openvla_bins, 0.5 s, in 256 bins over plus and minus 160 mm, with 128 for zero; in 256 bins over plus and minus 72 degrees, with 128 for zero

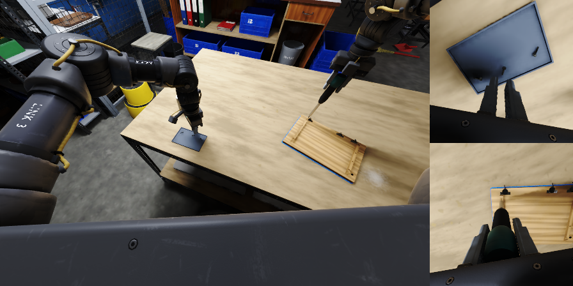R 476 -226 580, 0 54 84, 87 42 -27, 36. L -96 -62 682, 0 54 84, -47 -74 48, 12. Base. Camera 581, 0 -54 -84

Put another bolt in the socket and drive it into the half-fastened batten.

128 130 132 128 128 128 2 128 128 128 128 127 128 28 128 128 128
